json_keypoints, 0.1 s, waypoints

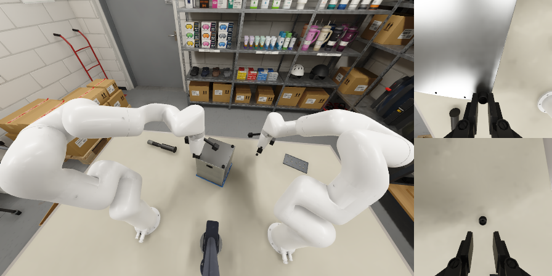R 546 -288 835, 0 1 -100, 91 -42 -1, 30. L 350 107 982, 0 1 -100, -99 14 0, 15. Camera -81 9 1568, 68 8 -73, 11 -99 0
{"right": {"points": [546.5, -288.7, 954.8, 523.5, -277.5, 834.9, 568.8, -298.4, 834.7]}, "left": {"points": [350.0, 105.8, 1102.2, 332.7, 109.0, 982.3, 366.9, 104.1, 982.2]}}

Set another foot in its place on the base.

{"right": {"points": [547.6, -288.5, 955.2, 523.8, -277.9, 835.5, 569.2, -298.5, 835.0]}, "left": {"points": [350.2, 107.2, 1100.3, 325.4, 110.2, 980.4, 374.7, 103.1, 980.3]}}
